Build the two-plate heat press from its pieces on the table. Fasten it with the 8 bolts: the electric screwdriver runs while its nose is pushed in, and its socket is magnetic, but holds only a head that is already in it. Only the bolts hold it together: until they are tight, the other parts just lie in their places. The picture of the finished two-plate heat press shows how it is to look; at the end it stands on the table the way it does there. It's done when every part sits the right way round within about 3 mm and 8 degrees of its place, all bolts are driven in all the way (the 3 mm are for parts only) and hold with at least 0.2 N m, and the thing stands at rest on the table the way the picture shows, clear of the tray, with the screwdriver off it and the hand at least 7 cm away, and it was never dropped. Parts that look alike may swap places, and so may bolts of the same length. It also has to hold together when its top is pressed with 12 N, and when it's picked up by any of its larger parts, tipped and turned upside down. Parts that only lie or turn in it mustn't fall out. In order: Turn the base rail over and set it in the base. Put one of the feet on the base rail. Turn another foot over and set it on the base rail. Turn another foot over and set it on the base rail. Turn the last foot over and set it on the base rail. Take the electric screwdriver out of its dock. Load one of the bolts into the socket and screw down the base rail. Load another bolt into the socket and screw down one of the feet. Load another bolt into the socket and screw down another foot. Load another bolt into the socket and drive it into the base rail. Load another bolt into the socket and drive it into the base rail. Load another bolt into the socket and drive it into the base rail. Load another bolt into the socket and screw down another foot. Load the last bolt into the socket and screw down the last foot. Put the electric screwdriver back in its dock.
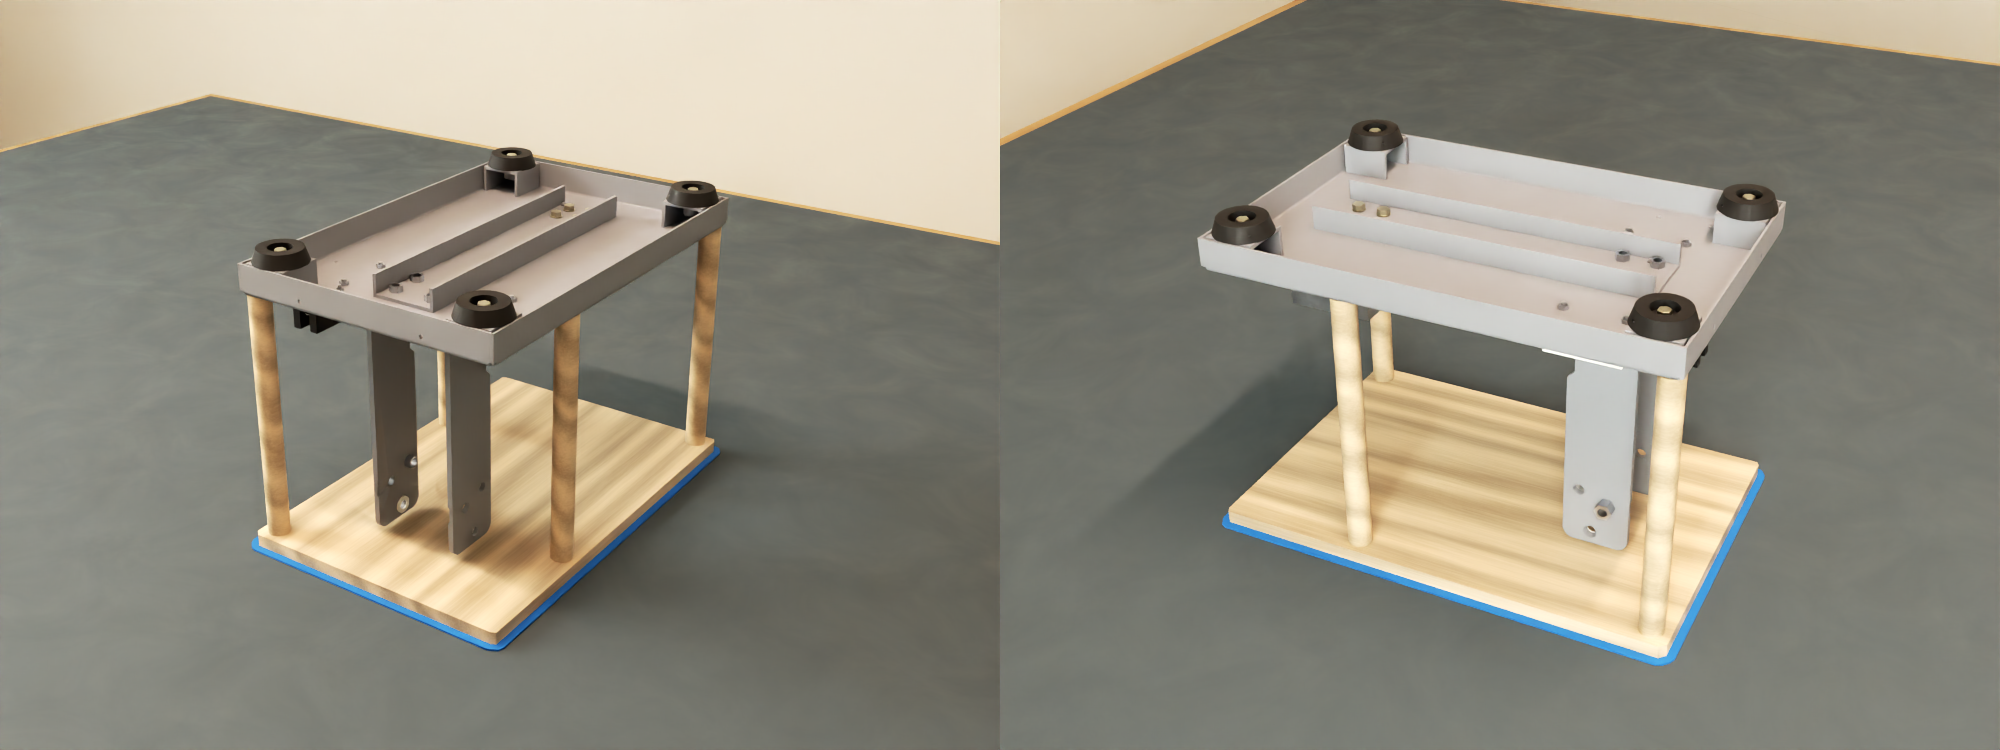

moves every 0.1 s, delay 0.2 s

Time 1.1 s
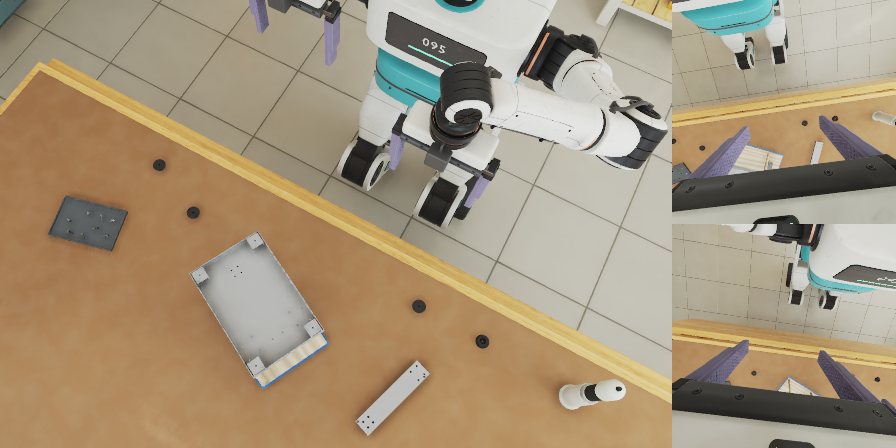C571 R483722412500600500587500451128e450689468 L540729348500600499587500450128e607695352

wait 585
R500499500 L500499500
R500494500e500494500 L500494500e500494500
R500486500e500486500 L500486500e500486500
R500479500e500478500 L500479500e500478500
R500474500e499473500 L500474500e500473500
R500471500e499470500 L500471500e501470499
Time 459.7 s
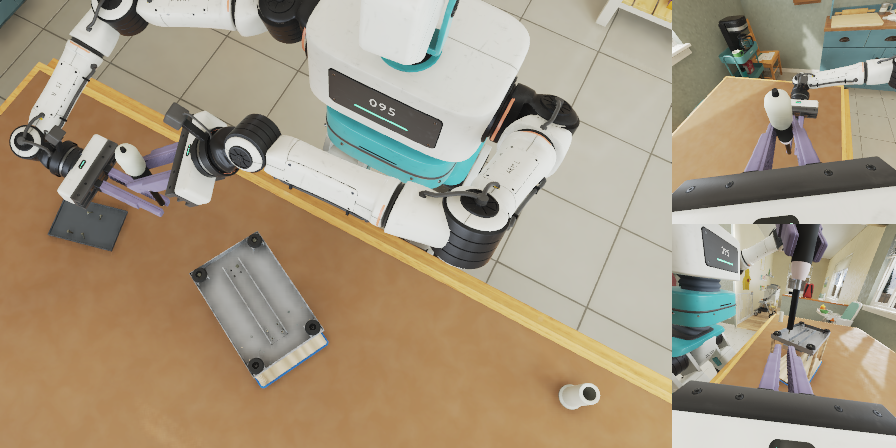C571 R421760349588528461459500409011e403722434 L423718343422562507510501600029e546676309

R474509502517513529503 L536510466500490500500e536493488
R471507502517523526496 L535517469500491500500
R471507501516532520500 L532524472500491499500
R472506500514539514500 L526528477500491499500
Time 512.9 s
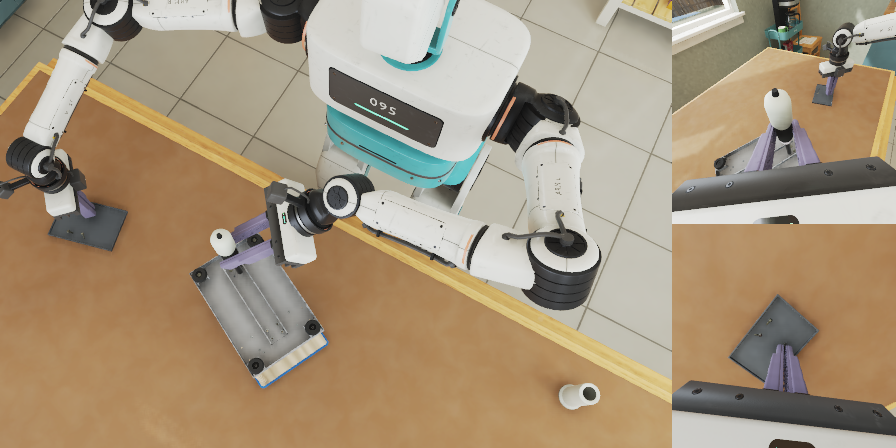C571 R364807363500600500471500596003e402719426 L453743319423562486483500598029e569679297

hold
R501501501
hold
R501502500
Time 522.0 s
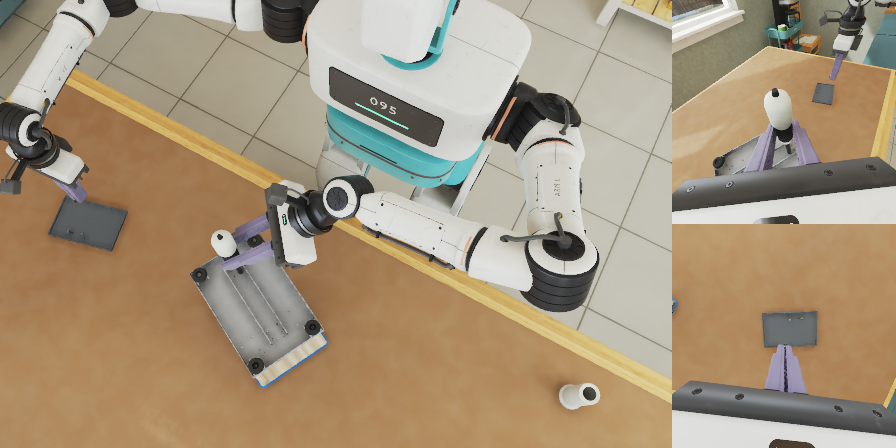C571 R375777362498599486402501520001e403712439 L453744320423562486483501598029e569680296

R528484491477463497500
R530486491476463494500 L500506501
R531486491476464491500
R533487492476465488500 L500506501
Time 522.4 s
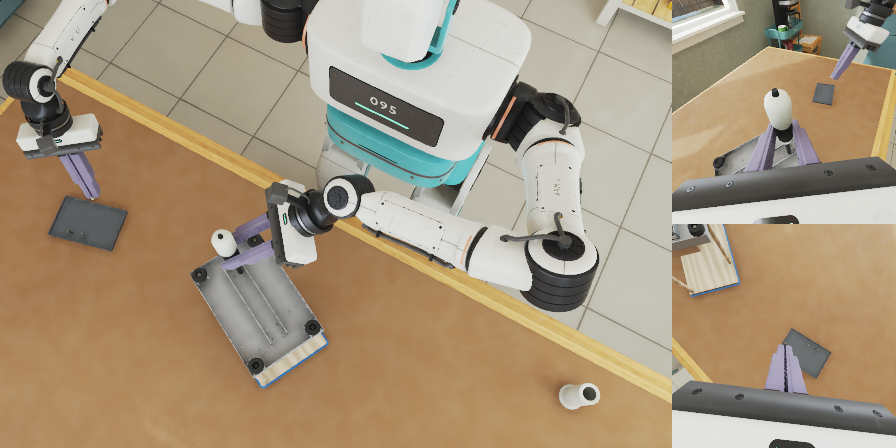C571 R386770359514591460405501470001e407713454 L453744320423562486482501598029e569680296

R538489491476468484500
R542491490475473481500 L500506500
R542492490475482478500
R540492488476489476500
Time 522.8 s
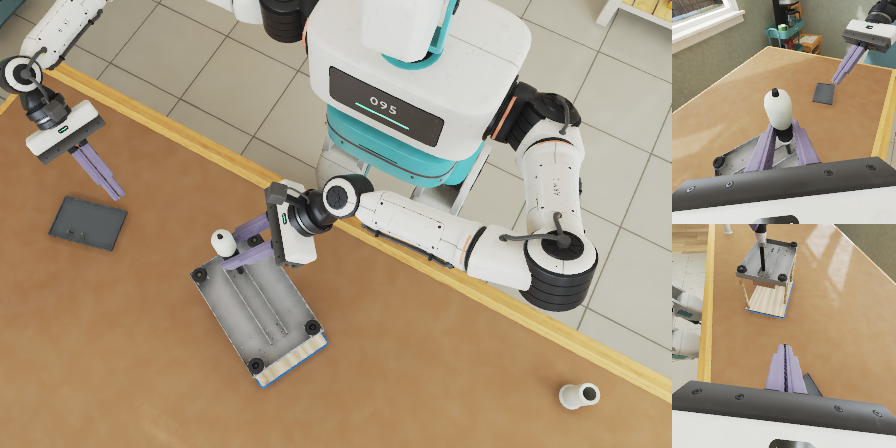C571 R403765356554565447429501429001e407714453 L453744320423562486482501598029e569680296

R537493487478495475500 L501506501
R532492487481499477500
R524492489486501484500
R518493491492500490500
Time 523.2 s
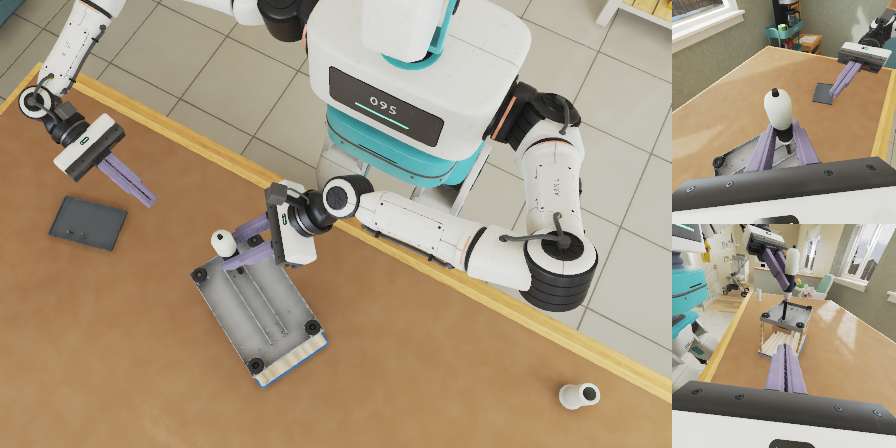C571 R420761350576519438437500423001e406718450 L453744320423562486482501598029e569681296

R512495493 L500506500
R507497495499500499500
R503498498
L500506501
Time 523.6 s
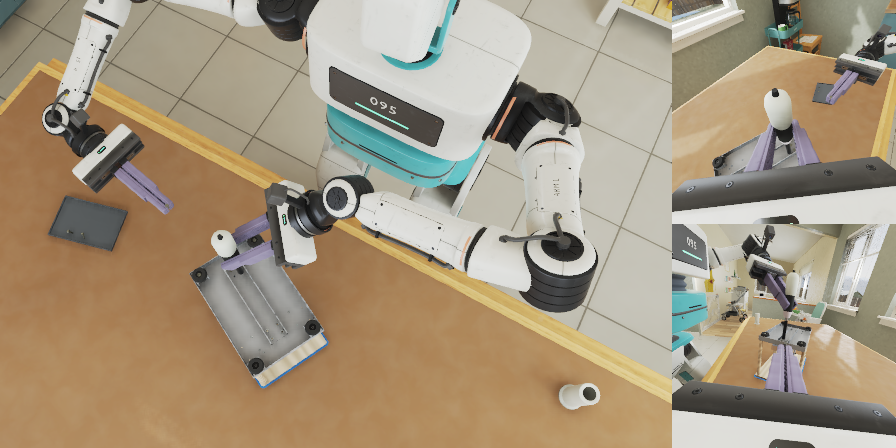C571 R424759348577511437437499423001e406720448 L453745320423563486483500598029e569681296

hold
hold
hold
hold
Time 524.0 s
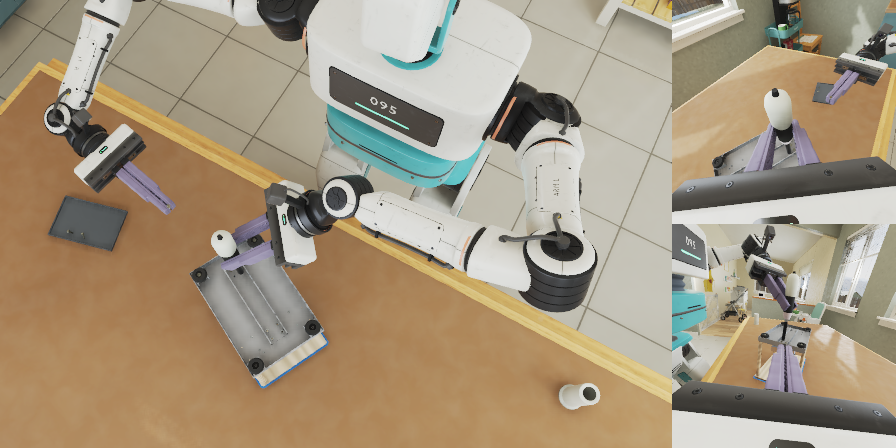C571 R425759348577511437436499423001e406719449 L453745320423563486482501598029e568681296

L500506500
hold
hold
L501506500
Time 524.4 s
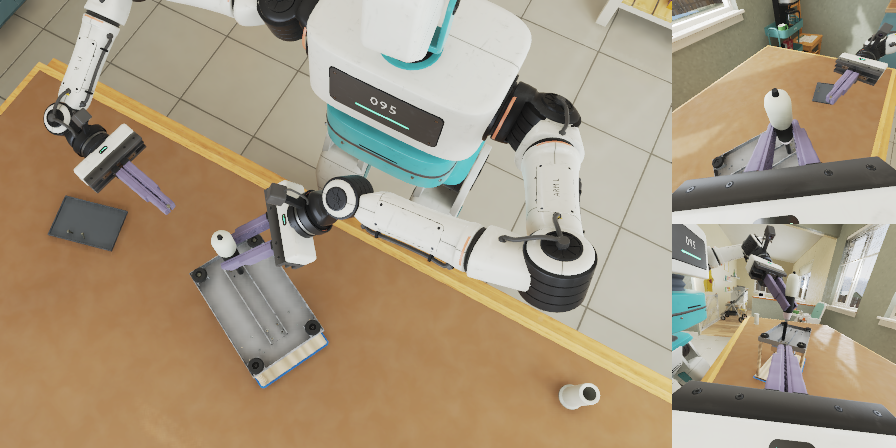C571 R425759348577511437436499423001e406719449 L453745320423563486483501598029e568681296

hold
hold
L500507500
hold
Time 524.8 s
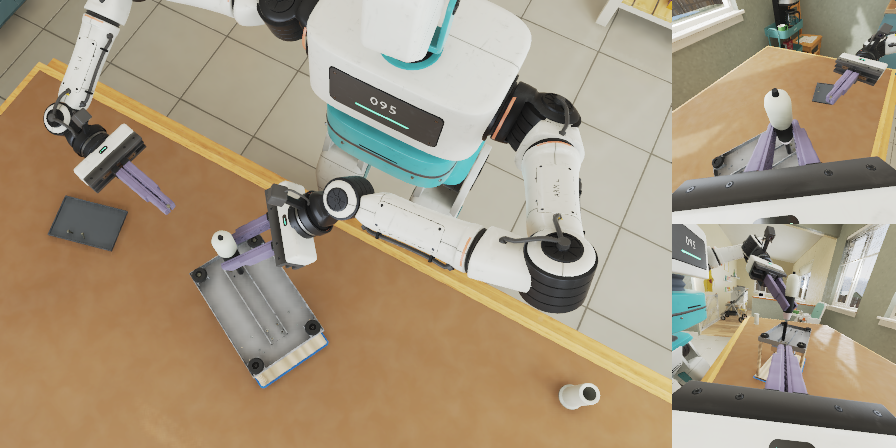C571 R425759348577511437437499423001e406719449 L453745320423562486483500598029e569681296

L500506500
hold
hold
hold
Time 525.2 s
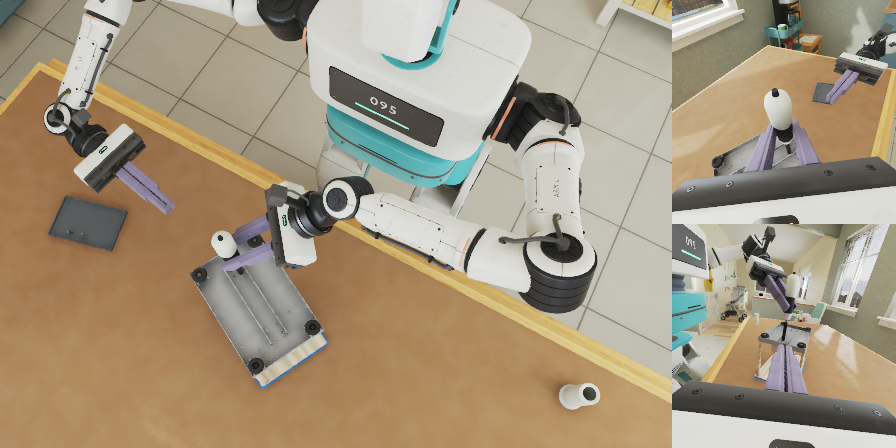C571 R425759348577511437437499423001e406719449 L453745319423562486482500598029e569681296

L500506501
hold
hold
hold
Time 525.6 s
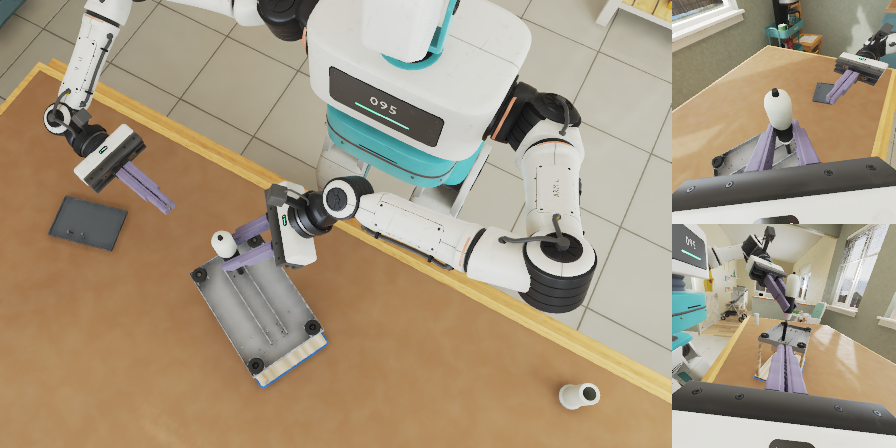C571 R425759348577511437437499423001e406719449 L453745320423562486482501598029e569681296

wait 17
L500504500
L500501500
L499493501
L499484502500501499500
L496472507500503500500
L492464511500505501500e502480511
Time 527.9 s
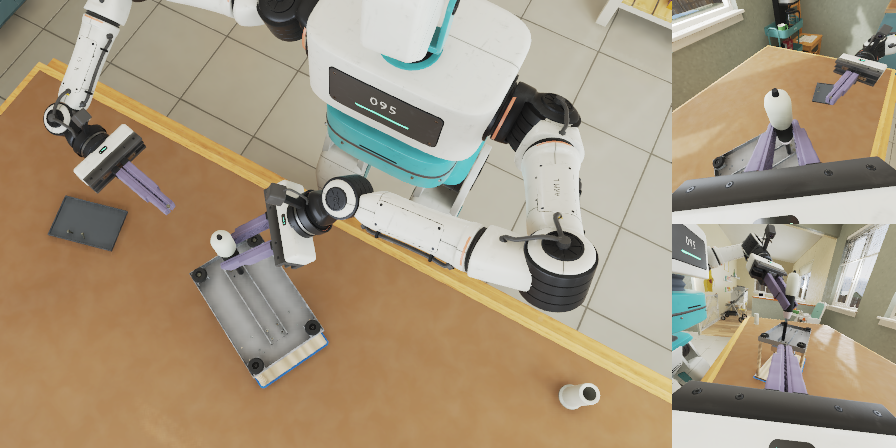C571 R424759348577511437436499423001e406719449 L452744319424563486483500598029e569679297

L484464516500507501500
L476465521499508501500
L470469524499507501500
L467473526500507501500
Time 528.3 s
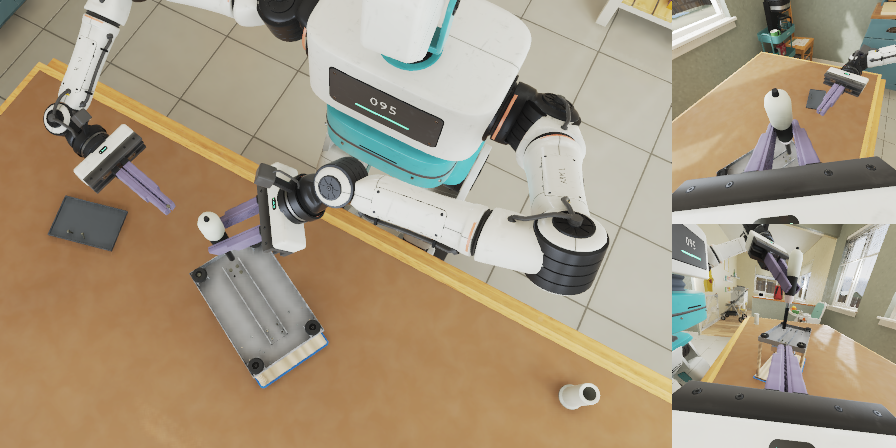C571 R425759348577511437437499423001e406719449 L447729325423563493491500600029e566672302

L464478528500508501500
L461482531500508502500
L463491530500508502500e465506515
L468502526500509501500
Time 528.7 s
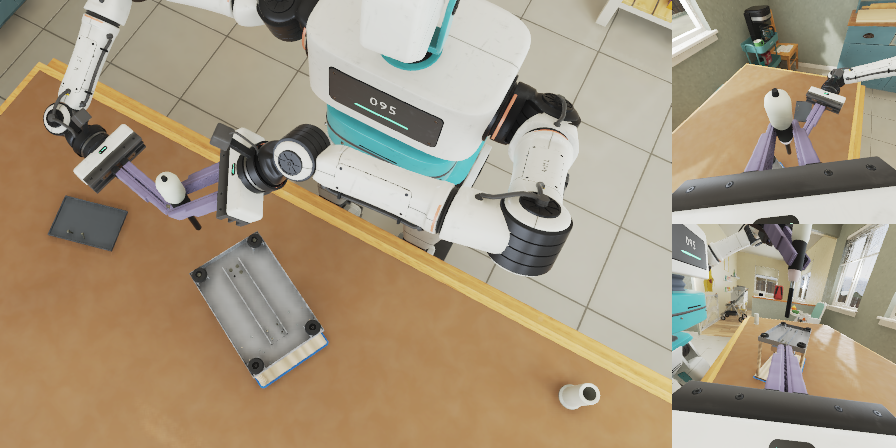C571 R425759348577512437437499423001e406719449 L430717339422563503504501600029e552672308

L477511518500508501500
L486516511500506502500
L493514505
L498509500500501500500
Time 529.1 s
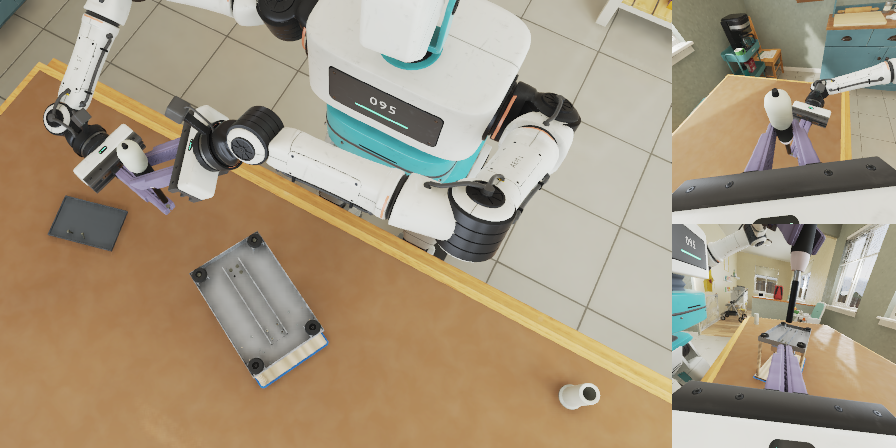C571 R425759348577511437436499423001e406719449 L420720348423563511515501599029e541678311

L500505499
hold
hold
hold
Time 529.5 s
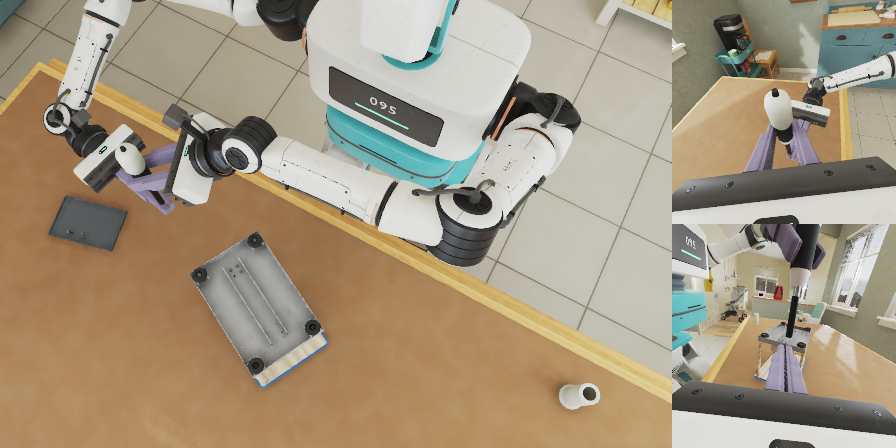C571 R425759348577511437436499423001e406719449 L418724348423562512517501599029e540679311

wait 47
R499500500
R497498500
R496496500
R497494501
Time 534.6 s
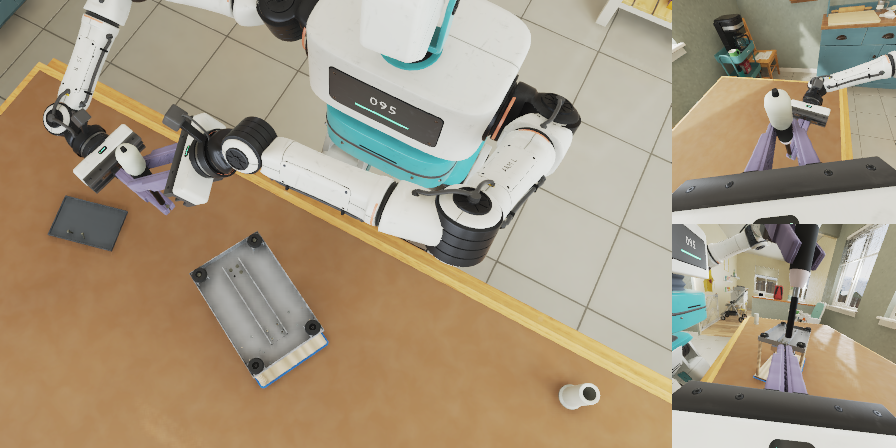C571 R424759348577511437436499423001e406719449 L418724348423562512517501599029e540679311

R497492501
R498492500
R500492500
R501492500
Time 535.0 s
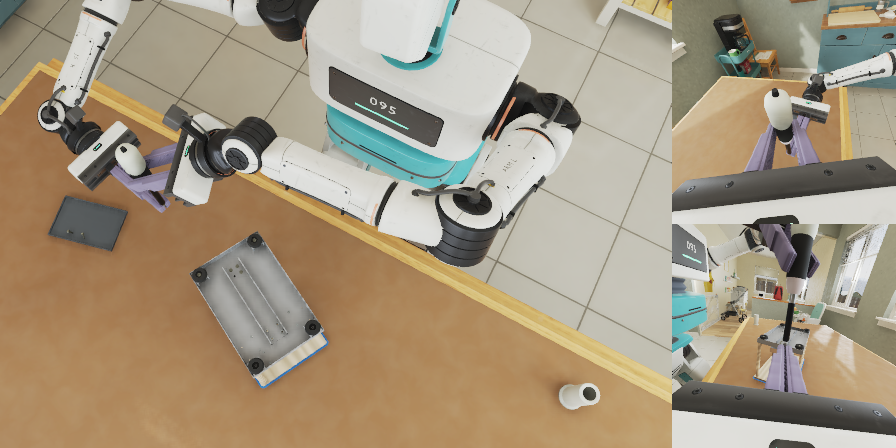C571 R423756348577512437436499423001e406719449 L418724348423562512517501599029e540679311

R500492500
R500493500
R500494500
R499495499
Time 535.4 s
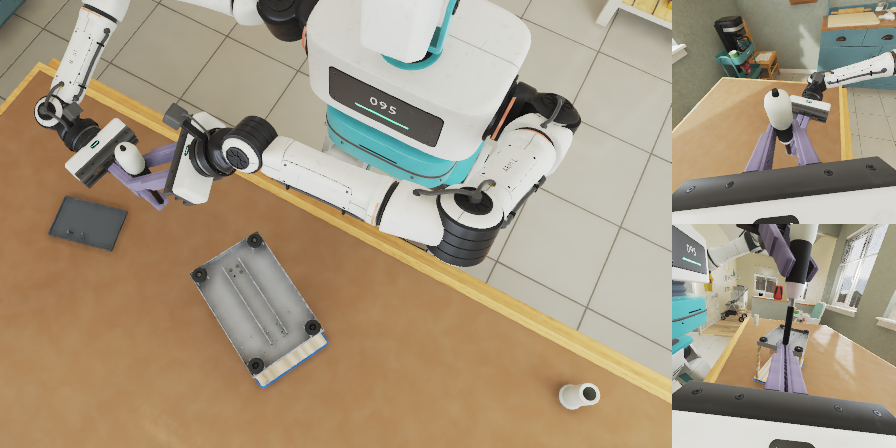C571 R423754348577512437436500423001e406718450 L418723348422562513517501599029e541679311

R499495499
R500497499
R501497500
hold
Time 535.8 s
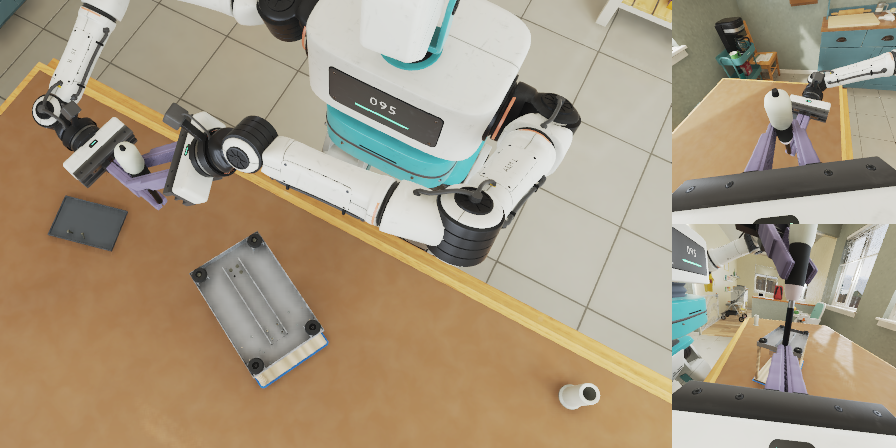C571 R422753348577512437437499423001e406718450 L418723348422561512516501599029e541679311

R500498501
R499499500
hold
R500501499
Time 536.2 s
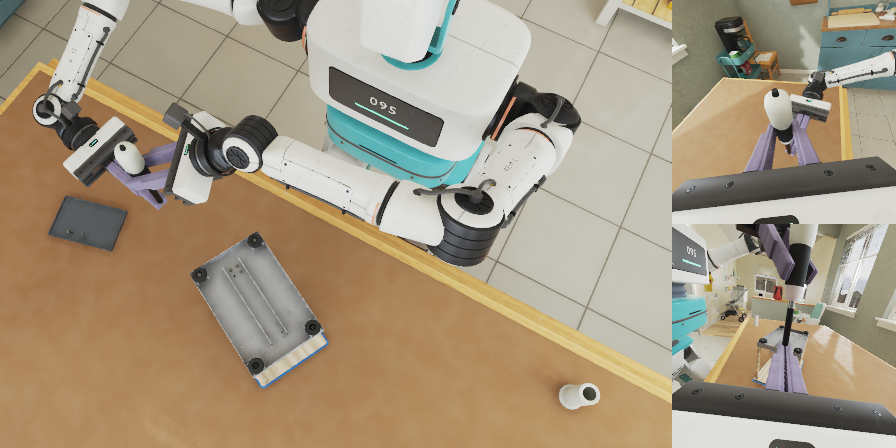C571 R422753348577512437436499423001e406718450 L418723348422561512516501599029e541679311

R502502500
R502503500
R501503500
hold
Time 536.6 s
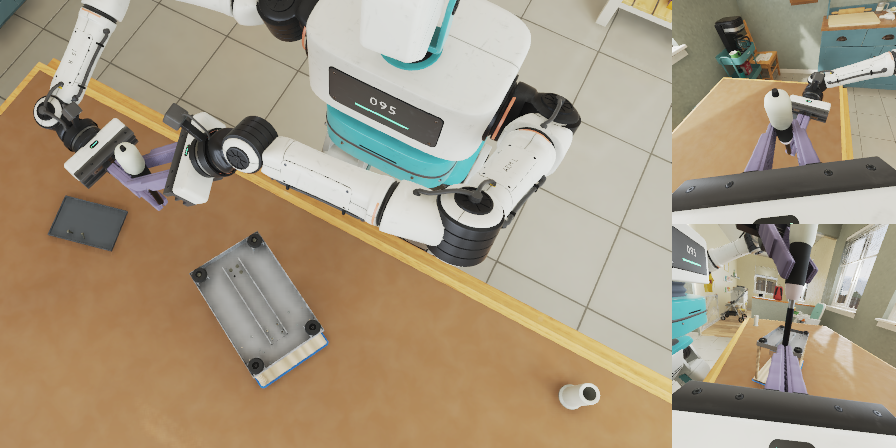C571 R423754348577512437436499423001e406718450 L418723348422562512516501599029e541679311

hold
hold
hold
hold
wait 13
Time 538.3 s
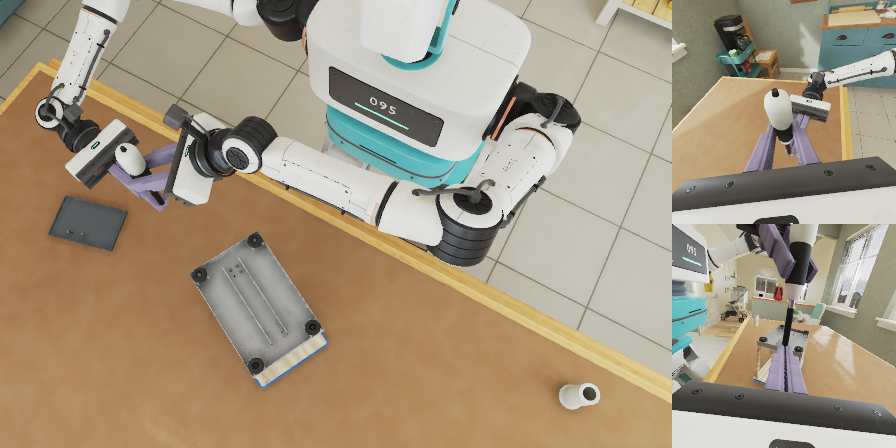C571 R423754348577512437437499423001e406719450 L418724348422562512516501599029e540679311

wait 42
R501500500500500499514
R501500500500500499510
R500500500500500500500
hold
R500500500
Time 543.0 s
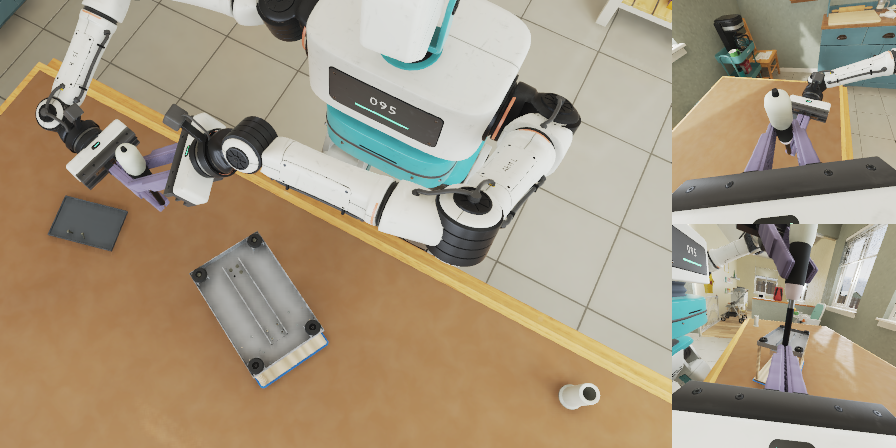C571 R423754348577511437436500423012e406719450 L419724348423562512517501599029e540679311

hold
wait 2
L501498499
R501503500 L501496499
R501506500 L501494499
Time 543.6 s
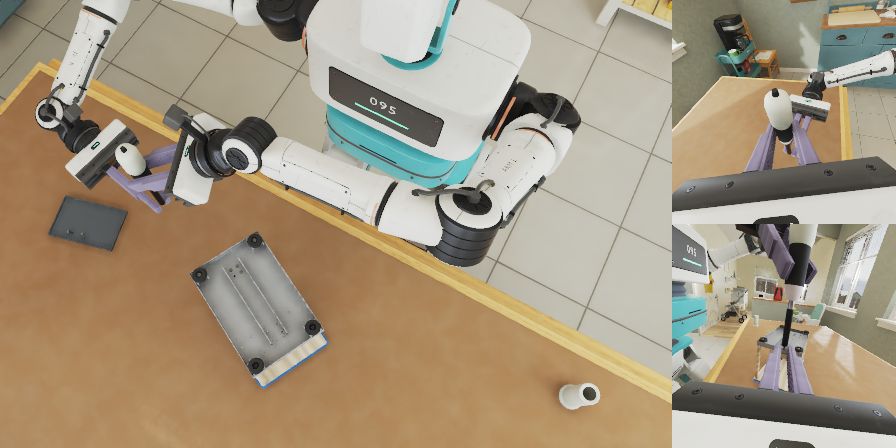C571 R423754348577511437437500423011e406719450 L418724348423562512517501599029e540679311

R499509500503500503500 L504489495500495500500
R497512500506500507503 L509484489500488500500
R492513501511500514500 L518482481500482501500
R485514501517500520500 L525485474500478501500
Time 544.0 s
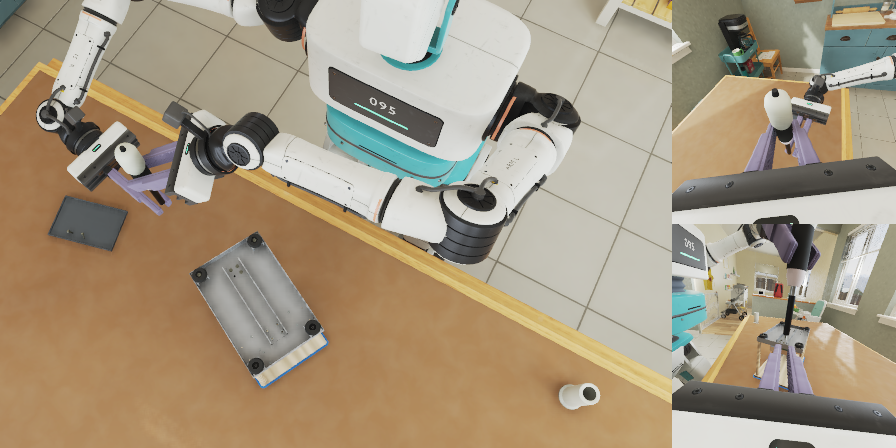C571 R422758348576518438437500423011e406719449 L420720345422562506508501600029e543675312

R476513501521504524500 L532494468500477500500e523470511
R469511501523509525503 L536504464500477499500
R462509501524518522495 L538514463500476499500
R458508501523526519500 L539522464500474500500
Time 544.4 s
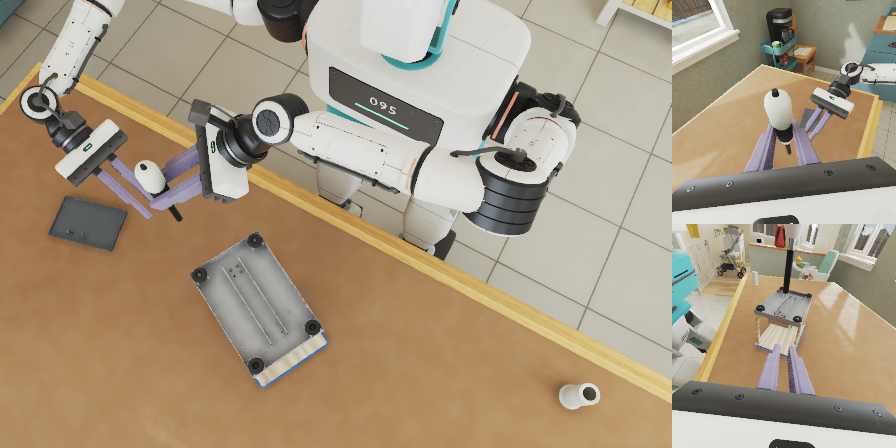C571 R413764348560558445432501427014e406715451 L434717332424562480475501597029e553662316

R459507502522533515500 L534531470500476500500e501492509
R462507502520538511500 L526536477500479500500
R466509503519538507500 L517534485500484499500
R469511504519537504500 L509528491500490499500
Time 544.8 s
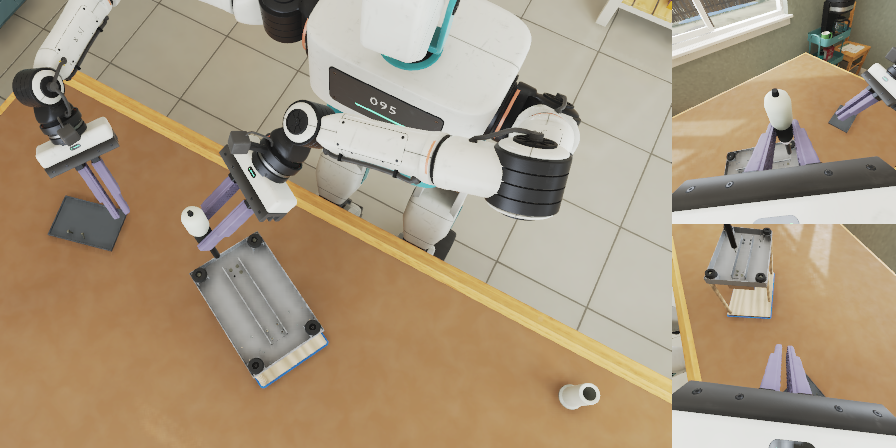C571 R394768348515587453404501472009e407714452 L449731318437561453441501581029e554659319

R470512504520538501500e490495468 L503519496500495500500
R470513505521539498500 L501511499
R472513505519539495500
R474513505517538494500e495496457 L500502500501500499500
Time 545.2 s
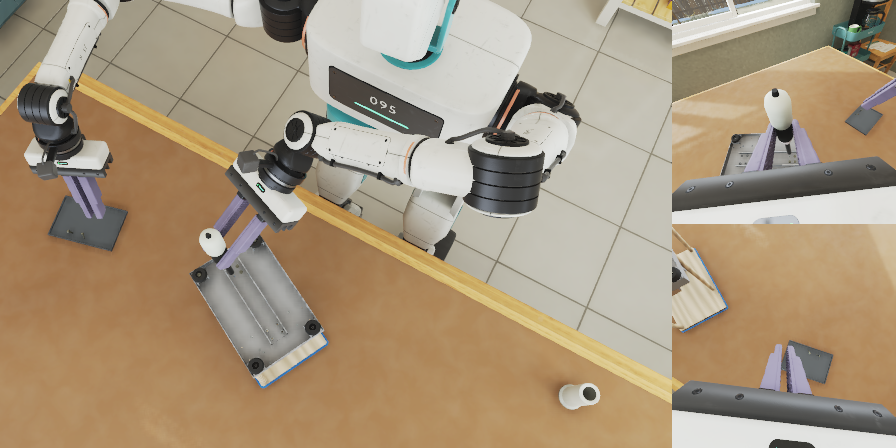C571 R380773349495598479404502529009e403712439 L451739316440561449435501576029e549661319

R475515504513540494500 Le502501503
R475518503509543494500e499501466
R476522503505545496500 Le502502502
R478523501502546498500e501503481
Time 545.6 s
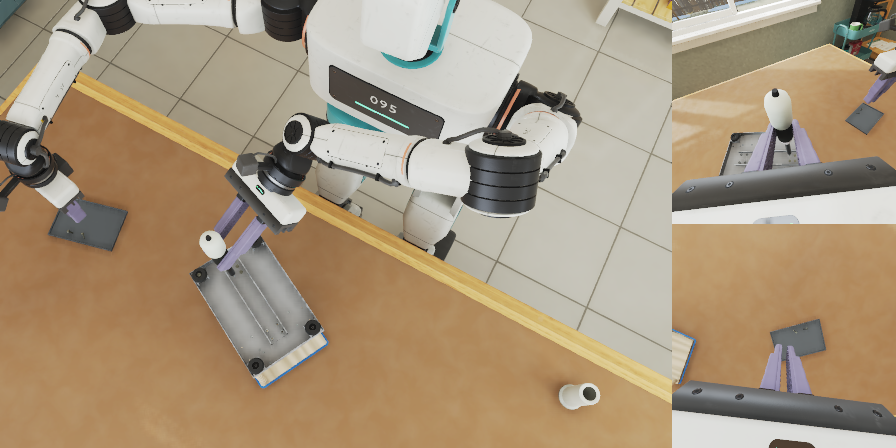C571 R370779351499600497433501574009e402713422 L450739316441562449435501576029e548661320

R483527500501546500500 Le501503500
R486525498500543501500e501506489
R490528500500538501500
R491527500499532501500
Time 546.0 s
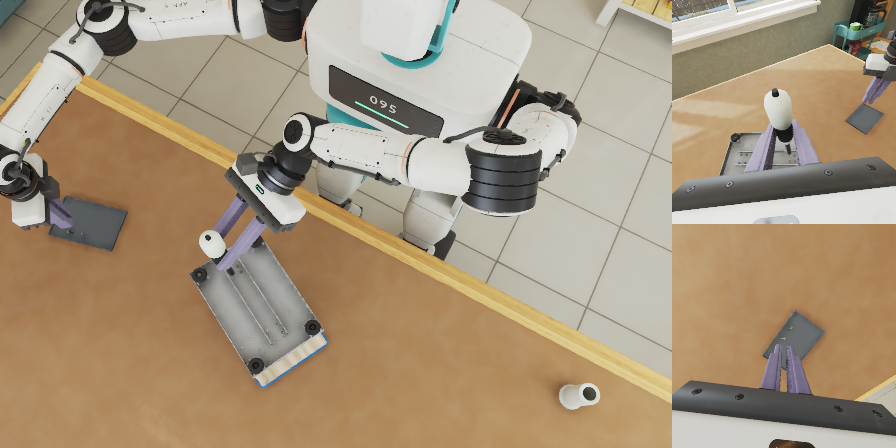C571 R361790351500600500495500600009e402716415 L450739316441563449435501576029e549661320

R495526501500522500500
R499521500500513500500
R501514499
R501509500500501501500
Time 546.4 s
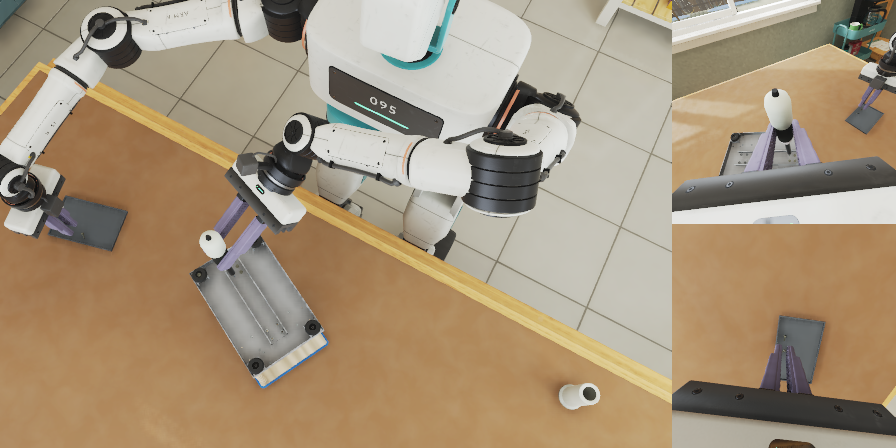C571 R359801351500600500530500595009e403720412 L450739316441562449435501576029e549661320

R500505500
hold
hold
hold
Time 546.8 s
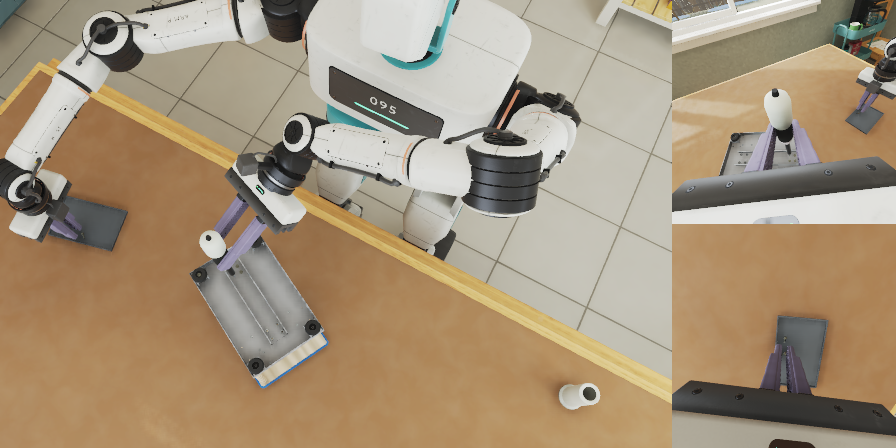C571 R359804351499600500531500595009e403721412 L450739316441562449435501576029e549661320

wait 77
R500497500 L500500500
R500494500500501500500 L501501500
R501490500500505500500 L501503500
R502487500500511500500 L501504500
R505487497500522500500 L501505500
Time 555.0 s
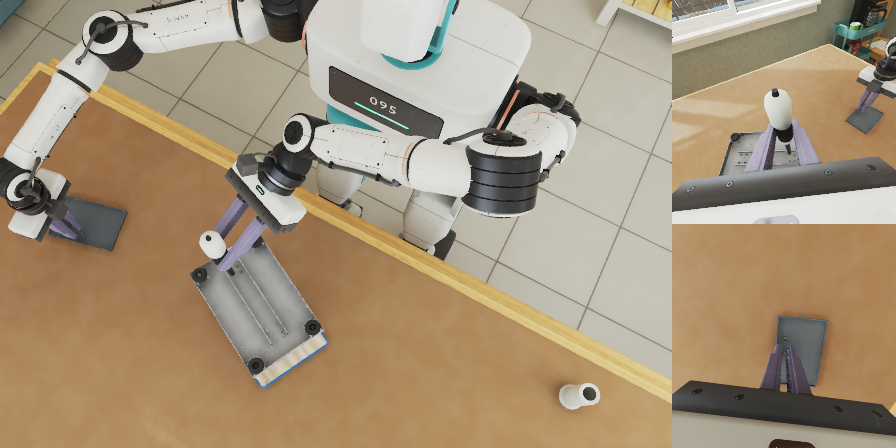C571 R359802351499600500532500595009e403720412 L450739316440562449435501576029e549661319

R509489493500533500500 L500504500
R510497491500539500500 L500504499
R510506491500540499500 L500503499
R508512493500531499500 L500503500
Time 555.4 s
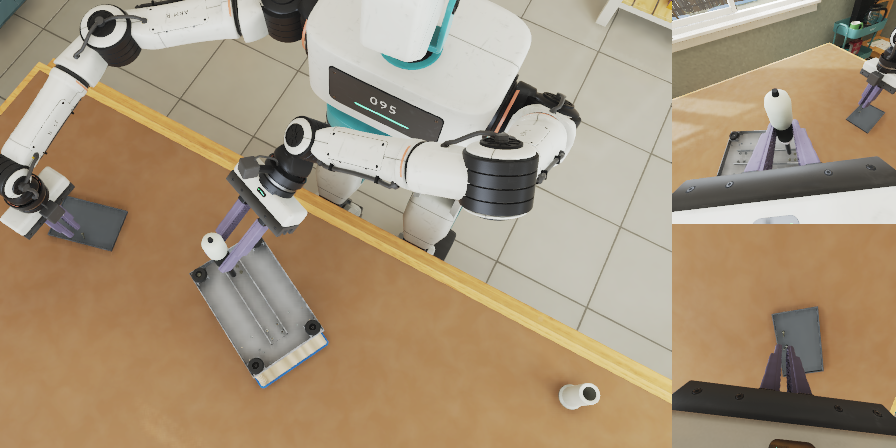C571 R362797349499600500571501570009e403718413 L451742316441562449435501576029e548662319

R504514496500519500500 L500503501
R501513499500510500500
R500511499 L501503501500500500500
R500506499
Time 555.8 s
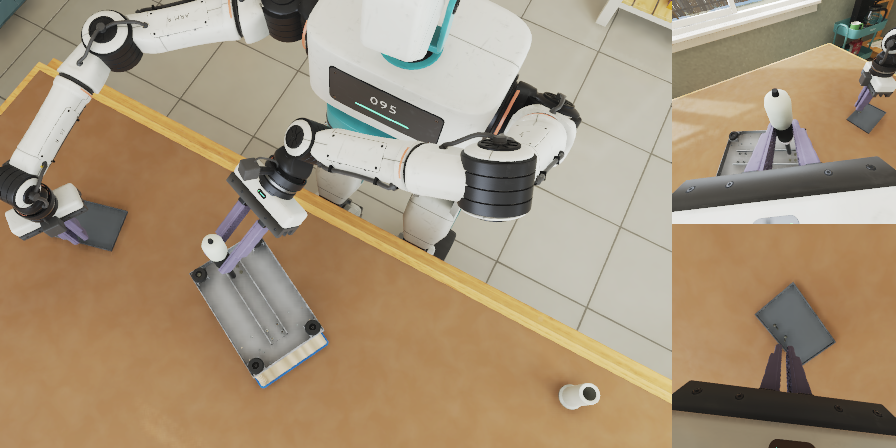C571 R364802347499600501590500544009e403720411 L450742316440562449435501576029e547663319

hold
hold
hold
hold
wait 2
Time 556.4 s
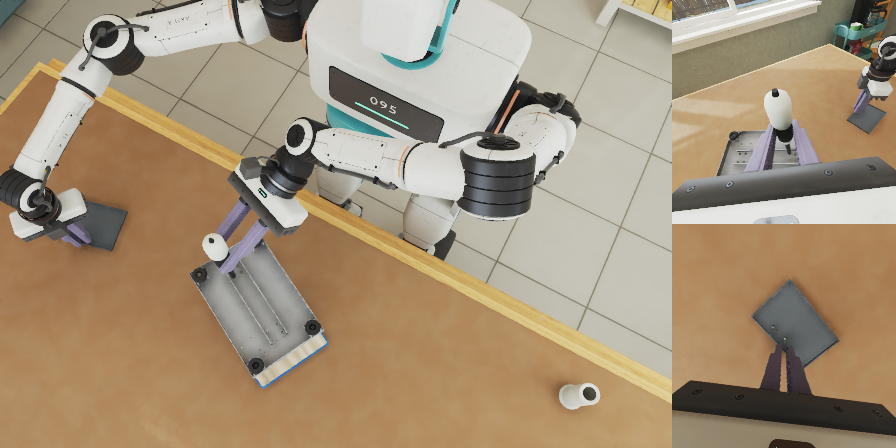C571 R364804347500600500590500543009e403721410 L451742316440561449435501576029e547663319

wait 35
R500500500500500500497
R499502501 L500502501
R499503501500501500500 L499500501
R499505502500502500500 L499499501
R498507502 L500497501
R498507503 L500497500
